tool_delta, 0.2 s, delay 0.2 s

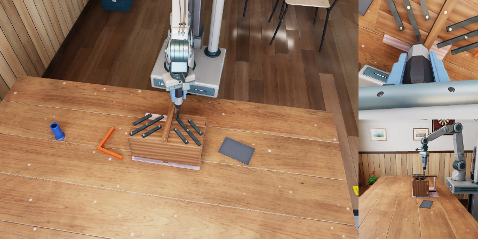R 1 850 755, -1 100 0, -94 -1 -35, 34. Base. Camera 1937, 0 80 60, 100 0 0

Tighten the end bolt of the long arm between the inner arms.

R500500504500500500490 B500500500
